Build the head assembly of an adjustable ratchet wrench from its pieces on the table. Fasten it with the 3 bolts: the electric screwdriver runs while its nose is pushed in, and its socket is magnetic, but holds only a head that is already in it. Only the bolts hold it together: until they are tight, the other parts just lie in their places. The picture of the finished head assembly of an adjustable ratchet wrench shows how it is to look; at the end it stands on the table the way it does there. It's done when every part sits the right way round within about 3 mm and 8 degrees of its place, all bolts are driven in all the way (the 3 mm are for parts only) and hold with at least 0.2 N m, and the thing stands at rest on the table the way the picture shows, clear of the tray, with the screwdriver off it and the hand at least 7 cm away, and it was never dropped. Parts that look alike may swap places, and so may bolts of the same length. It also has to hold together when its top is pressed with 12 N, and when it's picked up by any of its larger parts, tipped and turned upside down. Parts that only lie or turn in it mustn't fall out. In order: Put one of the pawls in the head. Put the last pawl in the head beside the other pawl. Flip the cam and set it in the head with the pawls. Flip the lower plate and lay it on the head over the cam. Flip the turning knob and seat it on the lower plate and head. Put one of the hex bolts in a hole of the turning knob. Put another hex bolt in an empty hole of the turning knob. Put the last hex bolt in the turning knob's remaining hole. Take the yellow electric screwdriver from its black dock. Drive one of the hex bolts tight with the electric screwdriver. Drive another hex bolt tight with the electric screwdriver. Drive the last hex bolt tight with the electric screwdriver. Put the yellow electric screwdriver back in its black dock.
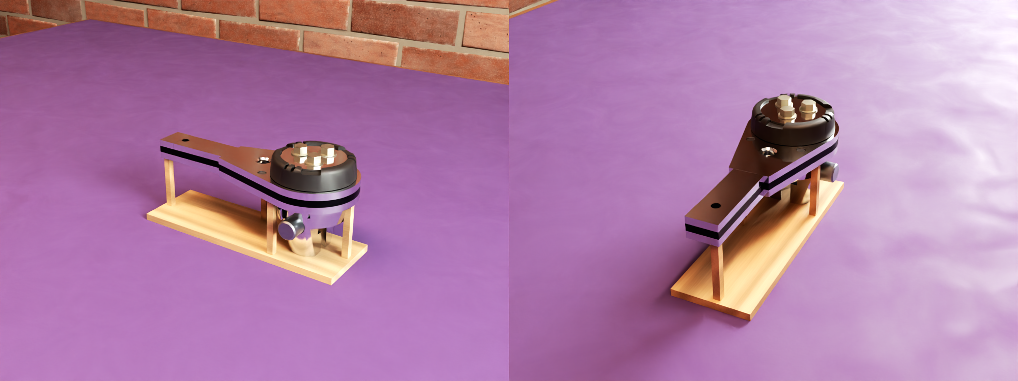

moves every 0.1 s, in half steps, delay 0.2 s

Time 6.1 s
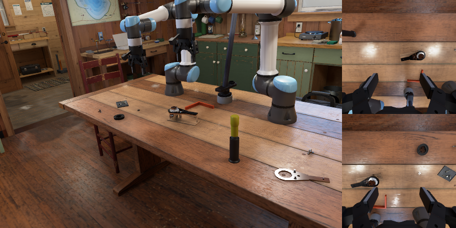C522 R448590625500600500430500571085 L513568577500600500430500571085

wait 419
R493504505500504500500 L507504495
R484510510500508500494 L515508491500502500500
R472516516500514500500 L528514481500504500500
R460522521500522500492 L541522474500504500492
R446532531500528500500 L555530464500504500500
R436542538500534500492 L566534460500506500500
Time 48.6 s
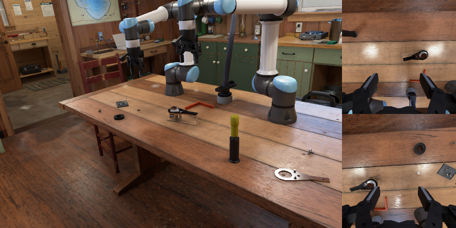C522 R444592628500600500436500577073 L518570574500600500431500572085

R427546539500538500500 L572538458500508500500
R424548539502540501493 L577540456498508499491
R422550542502540501500 L579542453498508499500
R422548545500540503493 L576542454498508499500
R421550547500540503500 L576544454498508499500
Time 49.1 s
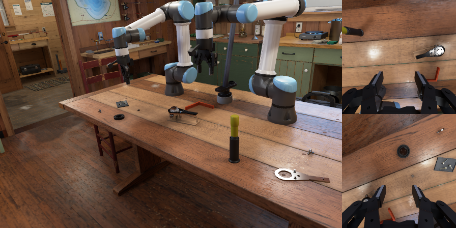C522 R425604638501600500466500594058 L537580562499600501436499577069

R422550542500540503494 L575544452498508499490
R422550542502542501500 L579544451498508499500
R423548541500540500500 L579540451498508499500
R420550541499540502500 L579542451498508499500
R423548541500540503496 L576544454498508499491
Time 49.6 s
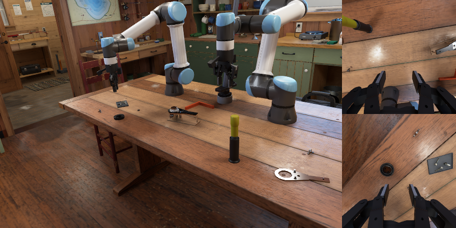C522 R403618650501600500504500600045 L558593549499600501442499582058

R425546542502542501500 L579546451498508499500
R426544540502540501500 L577546449498508499500
R431546537500536503500 L576544451498508499500
R437552536500534503500 L577544449497508497491
R449550528500528503500 L577540449497508497500
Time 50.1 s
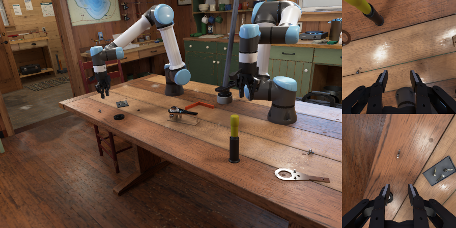C522 R382631662501600500541500591041 L579605535499600501449499586049

R460550521502522501500 L579542451498508499500
R473546514500514500500 L579542453498508499500
R485544509499508502500 L576542454498508499500
R495536503 L575542452500508497500
R499530502 L579544451500508497500
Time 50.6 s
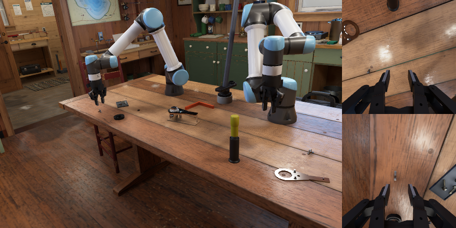C522 R371644668501600500560500580041 L600617522499600500456499590040

R500518500 L577542452497508497500
R500512500 L577544452497508497500
R500504500 L575542452498508499500
L569540453498508499500
L558534460498506499500
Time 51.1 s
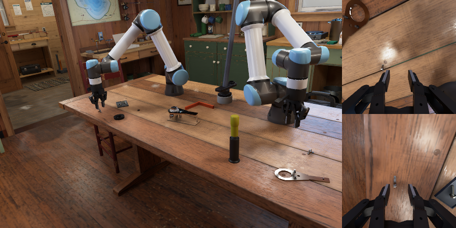C522 R371650669500600500560500580041 L622629509499600500463499593040

L546526468500504497500
L533518478
L520512485498502499500
L509506492
hold
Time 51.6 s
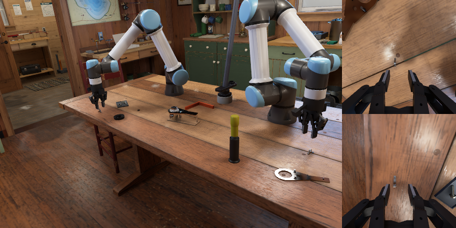C522 R371650669500600500560500580041 L635636501499600501467499594040

L501500498
hold
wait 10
R500502500
R498508499
R500512500
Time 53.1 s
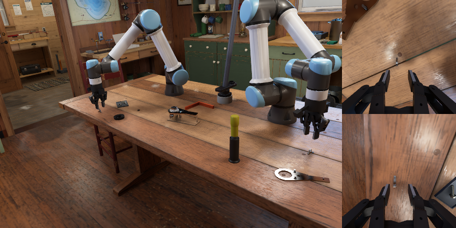C522 R371650669500600500560500580041 L635637500500600500468500595040

R502512504
R507508508
R508506512
R510502513
R508500512
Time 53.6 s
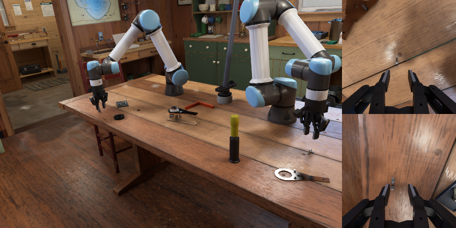C522 R372653670500600500560500580041 L635637500500600500468500595040

R505498507
hold
hold
hold
hold
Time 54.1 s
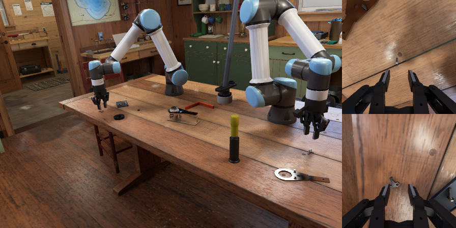C522 R373653672500600500560500580041 L635637500499600500468500595040

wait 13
R500502500500496500500
R498504499500490500500
R494506495500482500500
R490508490500472500500
R492510491500472500500
R493510492500476500500
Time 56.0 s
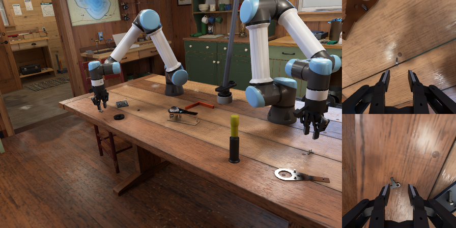C522 R373654671500600500554500584041 L635637500500600500468500595040

R495510496500486500500
R498508499
R500504500
R500502500
hold
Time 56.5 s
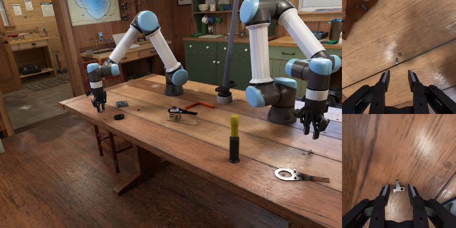C522 R371656670500600500538500592041 L635637500500600500468500595040

hold
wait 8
R500500500500498500486
hold
hold
hold
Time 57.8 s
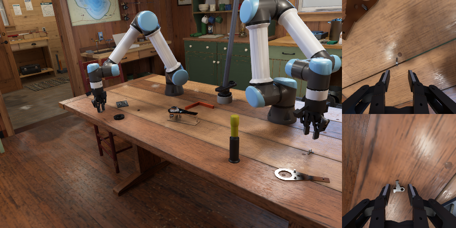C522 R371657670500600500538500593028 L635637500500600500468500595040

hold
hold
R500500500500500500495
hold
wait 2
R500500500500500500497
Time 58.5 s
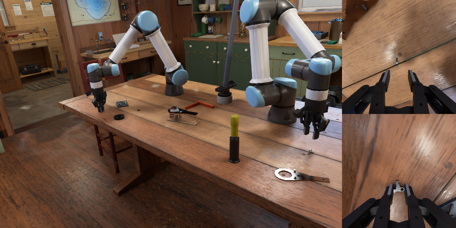C522 R371657670500600500538500593024 L635637500500600500468500595040

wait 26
R500498500
R500492500
R500482500
R500472500
R503462497500498500500
R513456490500492500500
R524450480500484500500
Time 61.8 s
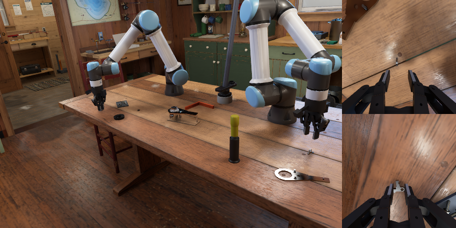C522 R371653670500600500538500593024 L635637500500600500468500595040

R535452469500474500500
R546458460500464500500
R559466450501454498500
R568474445501448498500
R578474439500444500500
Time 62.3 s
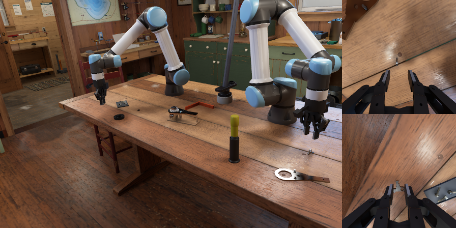C522 R379641663499600499518501598024 L635637500500600500468500595040

R579474441500444500500
R581478442500444500500
R579482443500444497500
R581482445500444497500
R584482444498444499500
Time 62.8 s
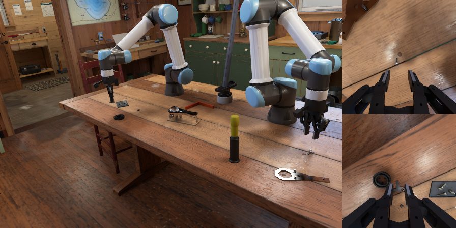C522 R400634647499600500467499594024 L635637500500600500468500595040

R588484448498444499500
R587486452500444500500
R586490454500444500500
R589490454500444497500
R589490457500446497500
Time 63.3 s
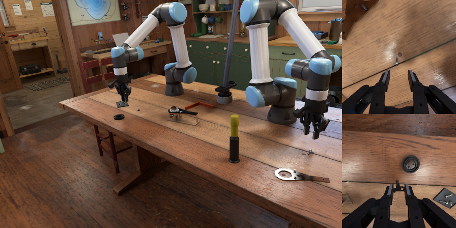C522 R423629633499600500423499564024 L635637500500600500468500595040

R592490459498444499500
R594492460498442499500
R593496462498442499500
R594498463498444499500
R595498466500444500500
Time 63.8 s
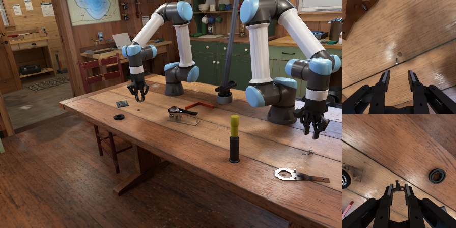C522 R448627621500600500401500515024 L635637500500600500468500595040

R598500468501444498500
R598502471500444497500
R597504473498442499500
R593506475498444499500
R588508481500448497500
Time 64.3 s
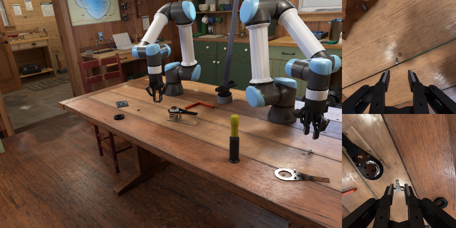C522 R475626612500600500408500461024 L635637500500600500468500595040

R577512485500454497500
R558520488498464499500
R543526491500472500500
R527532496500484500500
R513536497498492499500
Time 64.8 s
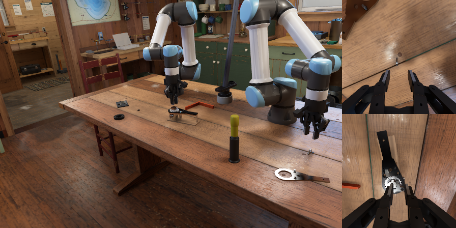C522 R496629606500600500435500424024 L635637500500600500468500595040

R503532500
R500526500
R500516500
R500510500
hold
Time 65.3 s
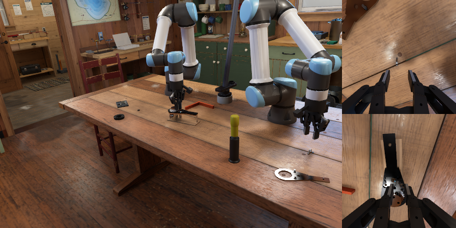C522 R500638606500600500442500419024 L635637500500600500468500595040

hold
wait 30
R500502500
R499504502
R499506502
R499504502
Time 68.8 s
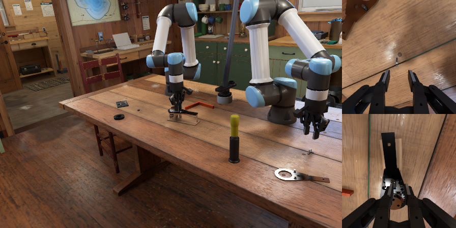C522 R500639606500600500442500419024 L635637500500600500468500595040

R499504502
hold
R500502500
R500502500
hold
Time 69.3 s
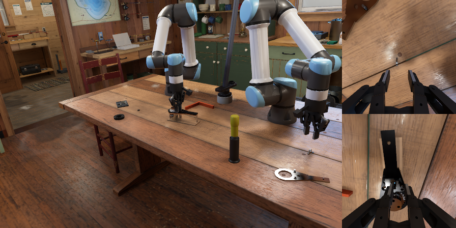C522 R500640606501600500442500419024 L635637500500600500468500595040

R500502500
hold
hold
hold
hold
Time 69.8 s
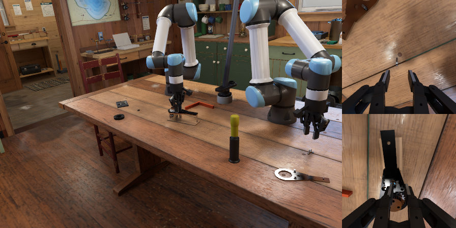C522 R500641606500600500442500419024 L635637500500600500468500595040

hold
hold
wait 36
R500502500500500500503
hold
hold
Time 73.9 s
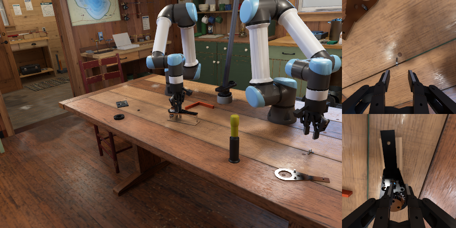C522 R500641606501600500442500419024 L635637500500600500468500595040

hold
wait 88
R500498500 L500502500
R500494500 L500508500
R500486500 L500518503
R500476500 L500530503
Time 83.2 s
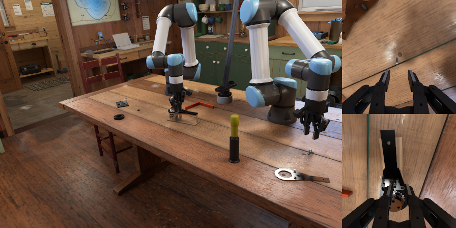C522 R500641606500600500442500419027 L635637500500600500468500595040

R500468500 L503540503
R500460500 L503544503
R501458498 L502540501
R501462498 L500528500498500499500
R500468500 L500516500
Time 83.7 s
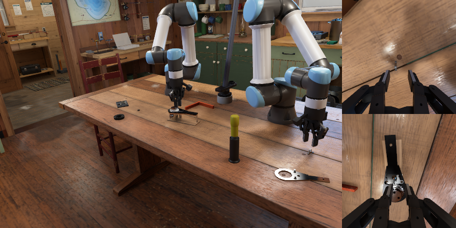C522 R500632606500600500442500419027 L636647501499600500468499595040

R499478502 L500506500
R499486502
R500494500
hold
hold
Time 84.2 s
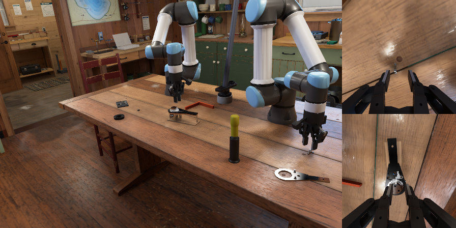C522 R500626606500600500442500419027 L636650501500600500468500595040

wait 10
L500502500
L500508500
L500512500
L496514505
L495512509
L494508513
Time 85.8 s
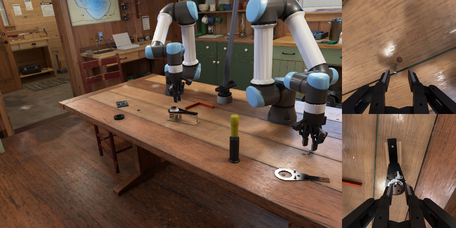C522 R500626606501600500442500419027 L636651501500600500468500595040

L495502516
L494500513
L495500509
hold
hold
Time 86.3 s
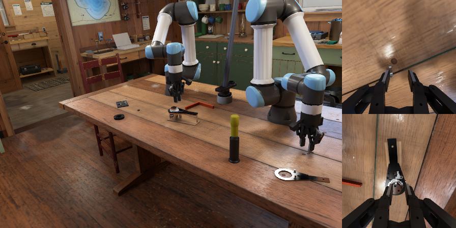C522 R500626606501600500442500419027 L634653504500600500468500595040

L500500500
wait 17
L500500500500504500500
L503502497500510500500
L503504493500518500500
L504508488500526500500
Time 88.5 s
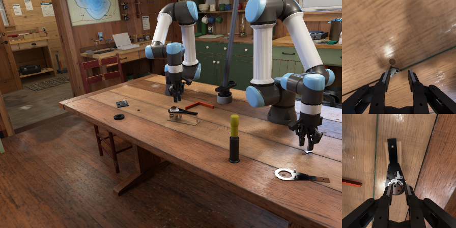C522 R500626606501600500442500419027 L634653504500600500470500595040

L504510488500528500500
L505512491500524500500
L502510494500514500500
L500508500
L500504500
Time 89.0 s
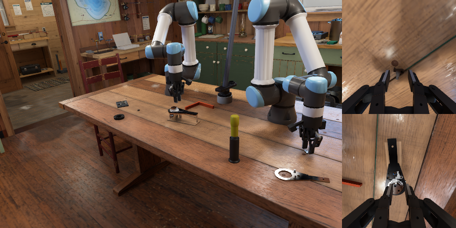C522 R500626606501600500442500419027 L635656502500600500491500600040

hold
hold
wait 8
L500500500500500500486
hold
hold
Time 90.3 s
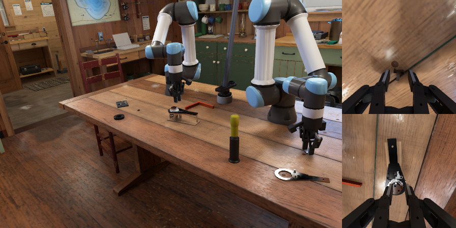C522 R500626606501600500442500419027 L635656502500600500492500600040

hold
hold
hold
L500500500500500500495
hold
hold
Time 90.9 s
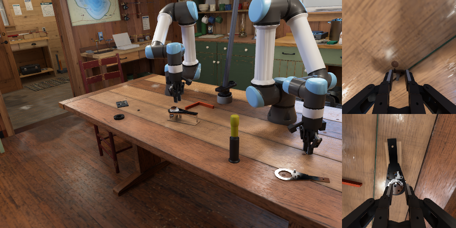C522 R500626606501600500442500419027 L635656502500600500492500600026

hold
L500500500500500500497
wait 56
R492500504 L500494500
R485502509500502500500 L500486500
R473506517500506500500 L500474500
R457508527500508500500 L499462502
R441510537500510500500 L491454508500502500500
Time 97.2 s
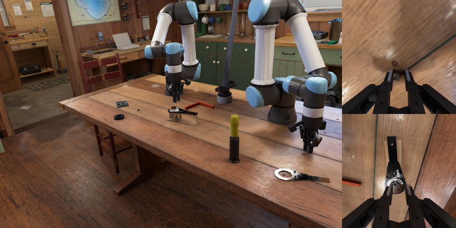C522 R498626607501600500441500419027 L635655502500600500492500600024

R429510543500514500500 L478452518500504500500
R421512549500516500500 L462460531500506500500
R419512553502516501491 L449470541500506500500
R421512557502514501500 L436480551503508500500
R424514559502516501500 L425486558503510500500
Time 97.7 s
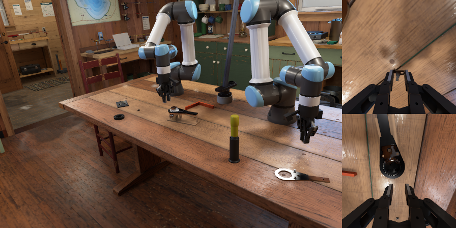C522 R482629618501600499433500426027 L631644506500600499495501600024

R426514563502516501500 L419490565500510500500
R426512563502516501500 L418492570499510502500
R426510566500516503500 L419492571502510501500
R429510571500516503500 L418494570502510501500
R432510574502516501500 L419494568502510501500
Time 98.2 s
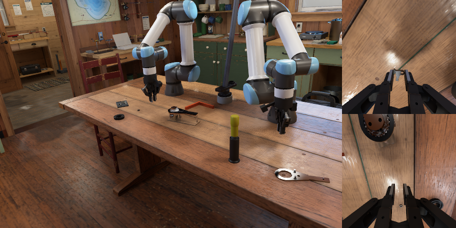C522 R461632634501600500423501437018 L610640522501600499503501600024

R432512574502518501500 L416492568500510503500
R438512573502518501500 L416490568502512504500
R446514570502516501500 L419492565503512503500
R452514562502514501500 L416490568502510501500
R461510551502510501500 L415490570502510501500
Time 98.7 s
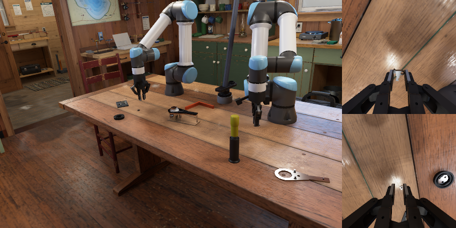C522 R443635654501600499413500450018 L588638541500600499513501599024

R472506534502508501500 L416488568500510503500
R482504522 L418488570500510503500
R491502511502502501500 L419488568503510503500
L417490567503510503500
L416492566502510501500
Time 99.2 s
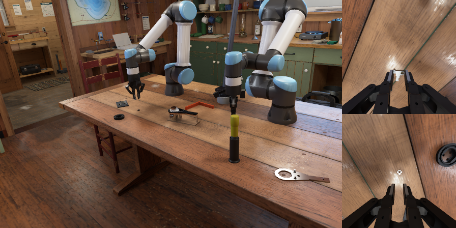C522 R433638666501600499409500458018 L566635561501600499523501597024

L419494565502510501500
L417494567503512503500
L417494564502510504500
L417494564502510504500
L416494566502510501500
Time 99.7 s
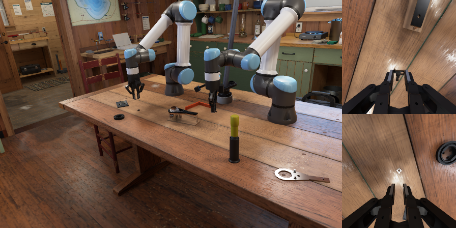C522 R433638667500600500409500459018 L544632579501600499532501595024

L415492570502510501500
L418492570503510503500
L418492570503510503500
L424496565502510501500
L436504554502508501500
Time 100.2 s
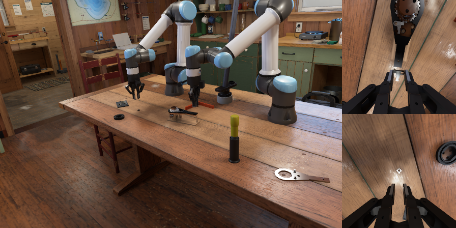C522 R433638667500600500409500459018 L521630598500600499541501591024

L449514541503506503500
L463524527502504504500
L477532512500504503500
L489534504
L496530502
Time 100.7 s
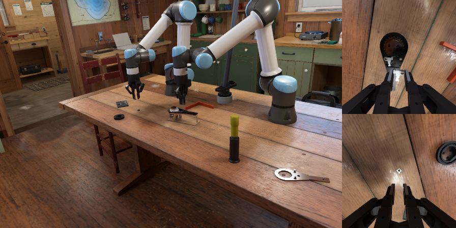C522 R433638667500600500409500459018 L506632612500600500547500588024

L498522499
L498514499
L498506499
hold
hold
